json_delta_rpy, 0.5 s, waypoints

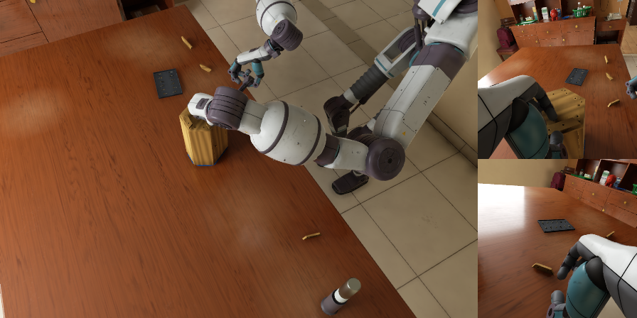R 595 -130 42, 26 22 -94, 69 -73 2, 12, tips 24 35 133, 26 80 136, 9 55 92. L 796 112 194, -30 -20 -93, -61 79 3, 10, tips 24 -37 133, 26 -80 135, 8 -54 92. Base. Camera 994 772 1008, -21 -51 -83, -92 38 1

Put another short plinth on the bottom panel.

{"right": {"position": {"x": 4.1, "y": -0.6, "z": -1.0}, "thumb": {"thumb_x": 0.2, "thumb_y": 0.6, "thumb_z": -0.1}, "middle": {"middle_x": 0.0, "middle_y": 0.0, "middle_z": 0.1}}, "left": {"position": {"x": 0.0, "y": 0.0, "z": 4.0}, "rotation": {"roll": 0.0, "pitch": -0.1, "yaw": 0.1}, "thumb": {"thumb_x": -0.1, "thumb_y": -0.1, "thumb_z": 0.0}, "index": {"index_x": 0.3, "index_y": 0.4, "index_z": -0.1}, "middle": {"middle_x": 0.0, "middle_y": 0.1, "middle_z": 0.8}}}
